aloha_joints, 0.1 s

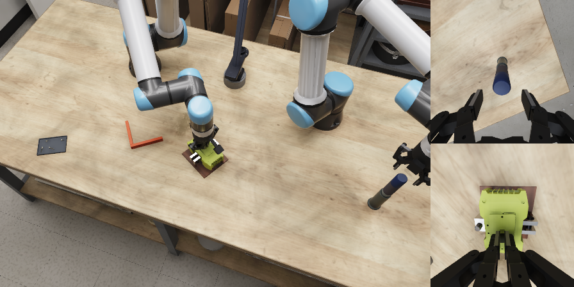R joints 36 20 102 113 87 155, 416 14 108, -14 -4 -99, 86 -49 -10, 7. L joints -56 -12 113 100 90 -86, 392 669 266, 0 0 -100, 50 87 0, 62. Camera 1012 281 1221, -47 -18 -86, -34 94 -1
[-0.974, -0.216, 1.968, 1.747, 1.569, -1.499, 0.73, 0.623, 0.342, 1.776, 1.974, 1.527, 2.702, 0.08]

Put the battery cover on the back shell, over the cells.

[-0.974, -0.215, 1.968, 1.747, 1.569, -1.499, 0.73, 0.621, 0.355, 1.761, 1.949, 1.525, 2.698, 0.00]
